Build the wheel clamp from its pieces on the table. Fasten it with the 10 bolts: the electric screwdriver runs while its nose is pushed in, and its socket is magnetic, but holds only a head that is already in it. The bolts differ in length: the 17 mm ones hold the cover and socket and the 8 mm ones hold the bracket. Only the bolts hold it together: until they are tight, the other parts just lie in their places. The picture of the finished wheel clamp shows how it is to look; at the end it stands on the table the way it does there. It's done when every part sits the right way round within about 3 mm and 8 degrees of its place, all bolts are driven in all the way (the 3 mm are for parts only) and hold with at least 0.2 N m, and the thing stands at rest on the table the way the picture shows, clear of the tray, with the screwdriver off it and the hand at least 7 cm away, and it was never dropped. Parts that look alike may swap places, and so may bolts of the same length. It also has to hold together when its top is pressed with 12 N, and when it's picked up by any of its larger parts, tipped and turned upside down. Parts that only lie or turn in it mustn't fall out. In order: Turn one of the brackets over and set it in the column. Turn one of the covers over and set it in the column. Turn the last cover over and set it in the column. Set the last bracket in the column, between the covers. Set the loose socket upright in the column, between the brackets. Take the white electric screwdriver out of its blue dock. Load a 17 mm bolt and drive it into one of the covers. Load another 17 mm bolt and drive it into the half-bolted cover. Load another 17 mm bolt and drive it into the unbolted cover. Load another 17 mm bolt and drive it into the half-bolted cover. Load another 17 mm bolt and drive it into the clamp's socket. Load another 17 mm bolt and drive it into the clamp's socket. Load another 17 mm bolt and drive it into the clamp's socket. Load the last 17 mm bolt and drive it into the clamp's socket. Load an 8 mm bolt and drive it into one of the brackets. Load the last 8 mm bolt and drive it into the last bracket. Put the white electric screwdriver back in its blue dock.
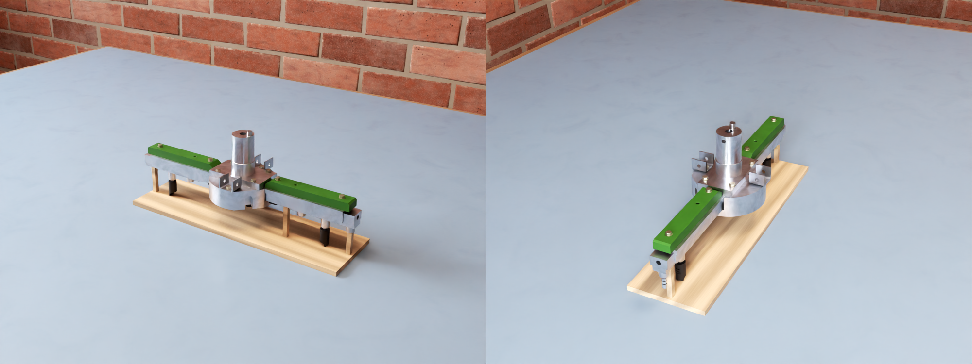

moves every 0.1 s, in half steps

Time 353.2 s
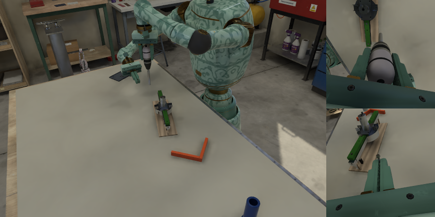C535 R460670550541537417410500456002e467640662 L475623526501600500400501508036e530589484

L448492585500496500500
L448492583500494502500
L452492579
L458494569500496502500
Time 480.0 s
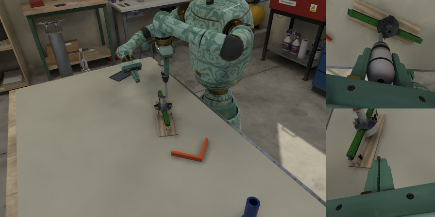C535 R459669551538548421410501456002e465638662 L496628503502600501471500596036e557590465

L461458549498496500500
L450474565498496500500
L444486572500494500500
L442492574500494500500
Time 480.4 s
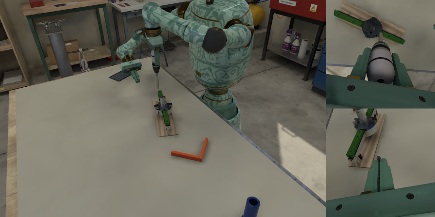C535 R459670551538548421410501457002e464638662 L485624517503600500467501594036e543585473

L442494576500494502500
L442494576500494502500
L442494576500494500500
L442492574500494500500
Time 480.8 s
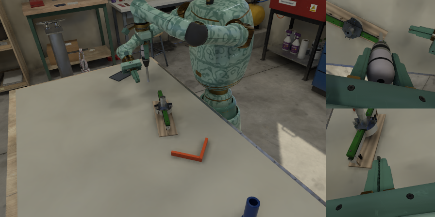C535 R459670551538548421410501456002e464638662 L472623533504600500463501593036e528583487

L442492574500496502500
L444494570500496502500
L450494565500494502500
L461494549
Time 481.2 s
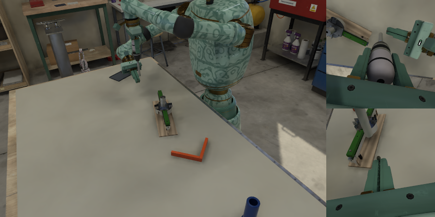C535 R459670551538548421410501456002e464638662 L461622548504600500460501591036e518581505

L475496531500498502500
L490496516
hold
hold
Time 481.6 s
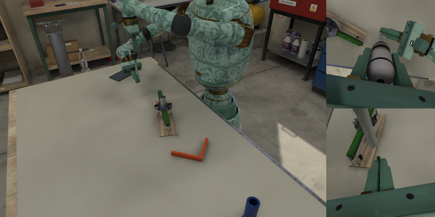C535 R459670551538548421410501456002e464638662 L458622551503600500459501591036e516581510

hold
hold
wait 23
R502490500e498490500
R500474500 Le498508500
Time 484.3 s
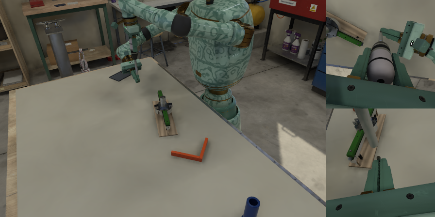C535 R459669551538548421410501457002e464637662 L458622551503600500459501591036e516581510

R500466500 L502498500
R500472500
R500480500
R502488500
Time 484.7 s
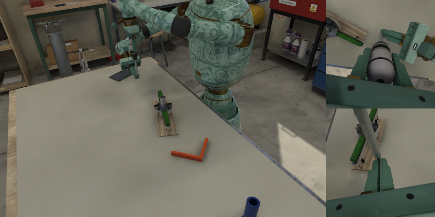C535 R459663551538548421410501456002e463635662 L458622551503600500459501591036e515582510

hold
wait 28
R500498500
hold
R500496500
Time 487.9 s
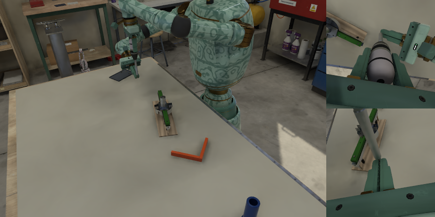C535 R459663551538548421410501456002e463634662 L458622551503600500459501591036e515582510

R502494500
R502494500
hold
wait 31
L502496500502496500500
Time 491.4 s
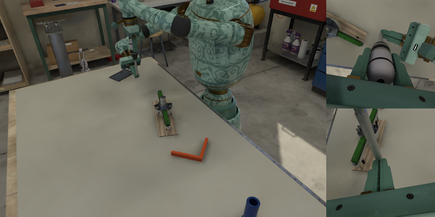C535 R459662551538548421410501456002e463634662 L458622551503600500459501591036e516582510

L502496500502484500500
L502498502500484500500
L502498502500504500500
L502496502500520500500
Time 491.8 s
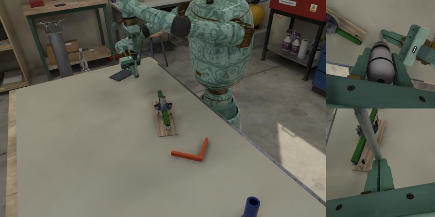C535 R459662551538548421410501456002e463634662 L458622551503600500454501589036e515582510

L502496502502526500500
L502496502502528500500
L502498502500526500500
L502498500500520500500
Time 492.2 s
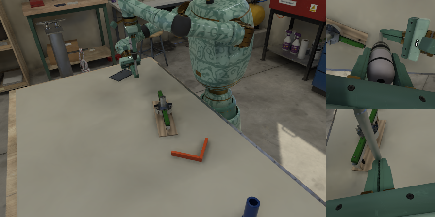C535 R459662551538548421410501456002e463634662 L458622551503600500473501596036e516581510

hold
hold
hold
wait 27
R502496500
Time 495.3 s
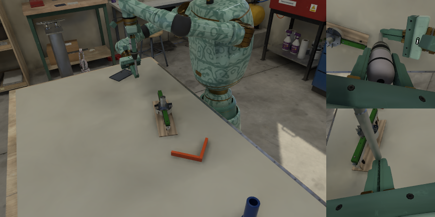C535 R459662551538548421410501456002e463634662 L458622551503600500477501597036e516581510

L502496502502490500500
L502496502502474500500
L502498502500466500500
L502498502500464500500
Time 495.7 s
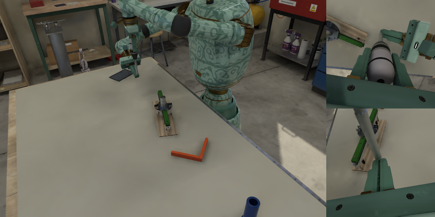C535 R459662551538548421410501456002e463634662 L458621551503600500462501592036e516581510

L502498502502464500500
L502498500502462500500
L502498500502464500500
L502498502502464500500
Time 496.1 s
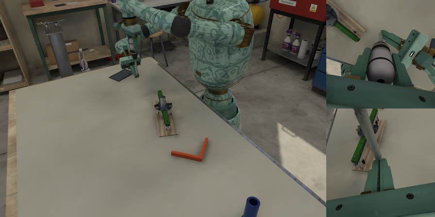C535 R459662551538548421410501456002e463634662 L458621551503600501438501578036e515582510

L502498502500464500500
L502498502500464500500
L502498502502474500500
hold
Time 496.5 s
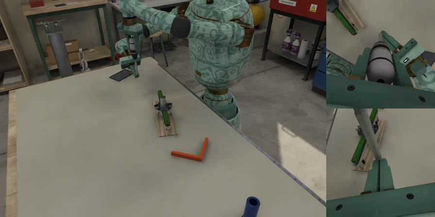C535 R459662551538548421410501456002e463634662 L458621551502600501420501560036e515583510

hold
hold
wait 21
R500500500
R500502500
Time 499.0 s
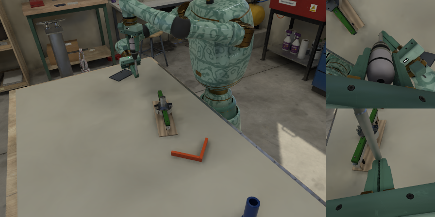C535 R459662551538548421410501456002e463634662 L458621551502600501420501560036e515583510

hold
hold
hold
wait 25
R504498502
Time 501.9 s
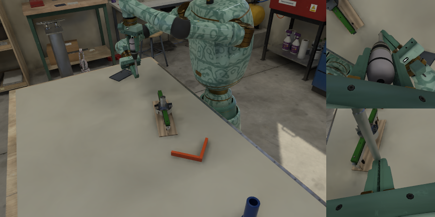C535 R459662551538548421410501457002e463634662 L458622551502600502420501560036e515584510

R504496504
R504494504
R502496502
L502498500498490500500
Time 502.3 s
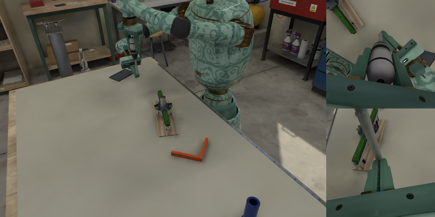C535 R459662551538548421410501457002e463634663 L458621551503600502420501560036e515583510

L502498500498474500500
L502498500500466500500
L502498500500464500500
L502498500498464500500
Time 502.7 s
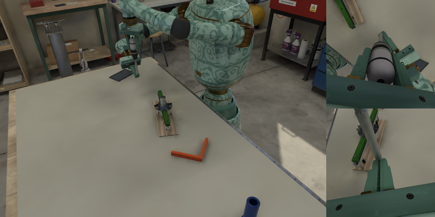C535 R459662551538548421410501457002e463634663 L458621551502600502409501540036e515584510

L502498500498464500500
L502498500500464500500
L500498498500464500500
L502498500498472500500
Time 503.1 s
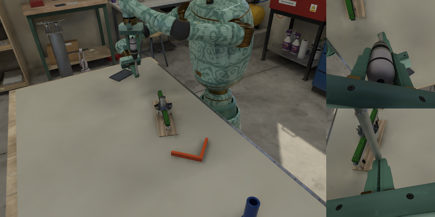C535 R459662551538548421410501457002e463634662 L458621551502600503401502514036e515585510

hold
L502496500
hold
hold
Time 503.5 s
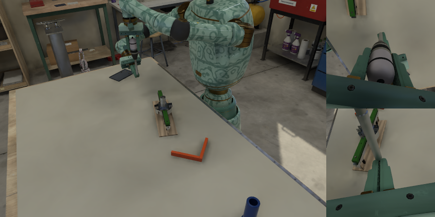C535 R459661551538548421410501457002e463634663 L458622551502600502400502508036e515586510

hold
hold
hold
R502500502500498500500
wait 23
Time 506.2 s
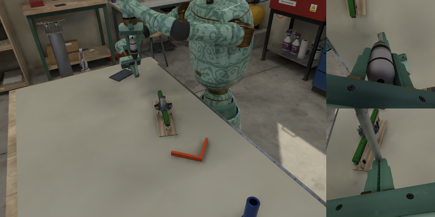C535 R459662551539548421410501456002e463634662 L458622551502600503400502509036e515586510

R502500500500500500514
R502500500500500500508
hold
hold
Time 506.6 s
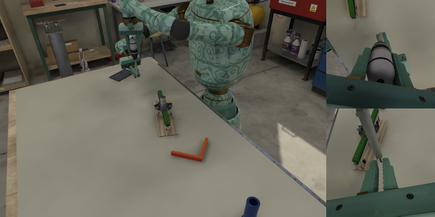C535 R459662551539548421410501456009e463634662 L458621551502600502400502508036e515585510

R500500504
R491504522504502500500
R481510545512502498500
R470520571530504495500
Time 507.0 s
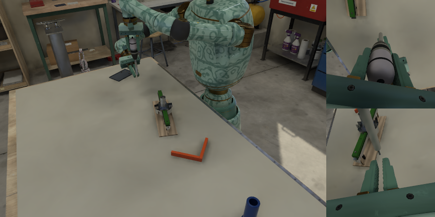C535 R457663556539551423410503457009e463633665 L458621551502600502400502508036e515585510

R464530587544508493503 L502494498
R461534595552510493503 L508482488500502500500
R461534599554510496497 L519476475500504500500e511494474
R461532601554512498500e494454516 L535488449500508500500
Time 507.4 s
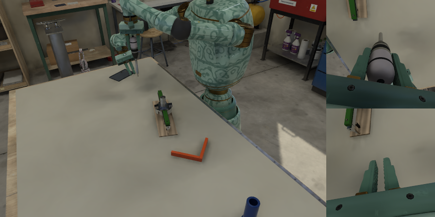C535 R449670577537573442408521468007e462624672 L460619548502600502401502510036e516584507

R459532601556514500500 L548506423500510500500
R459528601556516504500 L556512414502512500500
R459530599556518506500 L558516414502514498500
R457530601554518508500 L556514414500514500500
